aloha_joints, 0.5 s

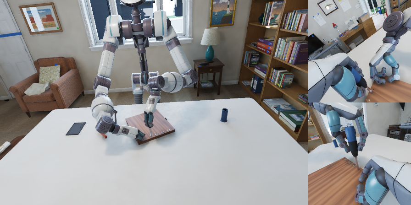R joints 48 13 -37 52 84 -79 -37, 672 6 27, -56 32 -77, 50 87 0, 0, tips 24 44 133, 27 73 135, 9 55 93. L joints 34 25 -34 104 19 -75 30, 683 92 135, 3 -5 -100, -98 17 -3, 23, tips 22 -35 153, 34 -82 155, 9 -75 154. Torso joints 563. Base. Camera 1546 199 760, -87 -7 -49, -4 100 -9
[0.587, 0.437, -0.596, 1.822, 0.334, -1.302, 0.518, 0.19, 0.022, -0.035, 0.153, 0.034, -0.082, 0.155, 0.009, -0.075, 0.154, 0.846, 0.221, -0.639, 0.902, 1.473, -1.374, -0.641, 0.00, 0.024, 0.044, 0.133, 0.027, 0.073, 0.135, 0.009, 0.055, 0.093, 0.563, 0.000, 0.000, 0.000]

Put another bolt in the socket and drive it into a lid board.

[0.586, 0.437, -0.597, 1.819, 0.333, -1.301, 0.517, 0.26, 0.022, -0.032, 0.153, 0.033, -0.086, 0.155, 0.009, -0.080, 0.154, 0.846, 0.221, -0.639, 0.903, 1.473, -1.375, -0.640, 0.00, 0.024, 0.044, 0.133, 0.027, 0.073, 0.135, 0.009, 0.055, 0.092, 0.562, 0.000, 0.000, 0.000]
